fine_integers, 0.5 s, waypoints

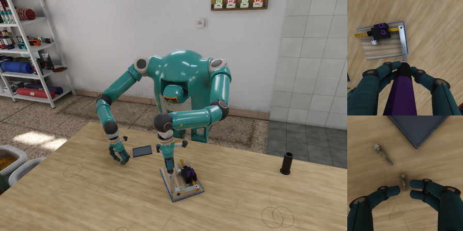R 465 -216 18, 1 4 -100, 15 99 4, 17, tips 0 -18 129, 12 16 131, -12 16 131. L 592 160 203, -2 1 -100, 87 50 -1, 16, tips 0 17 145, 12 -15 146, -12 -19 146. Base. Camera 1220 502 906, -77 -37 -53, -38 92 -9
46498,-21643,1786,2293,31251,607,1713,0,-1785,12937,1152,1635,13091,-1152,1641,13082,59155,16049,20296,-15672,-26982,-41,1639,0,1651,14461,1151,-1537,14614,-1152,-1859,14561,0,0,0

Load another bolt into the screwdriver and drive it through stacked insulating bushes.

46495,-21650,1722,2295,31262,606,1673,0,-1724,12935,1152,1642,13084,-1151,1648,13074,59072,16059,19430,-15667,-26963,34,122,0,-1259,12860,1152,894,13467,-1152,688,13405,0,-1,0
